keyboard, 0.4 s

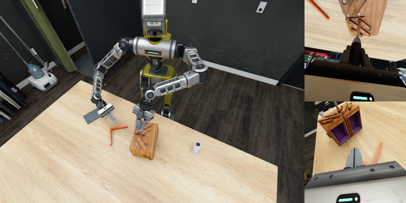R -297 892 545, 63 46 -62, -72 5 -69, 2. L -96 729 402, -29 84 -46, 84 0 -54, 29. Base. Camera 1000, -3 78 62, 100 3 0

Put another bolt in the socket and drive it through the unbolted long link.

R> d70 r30 s31 k14 q1 l11 x2 L> f2 x10
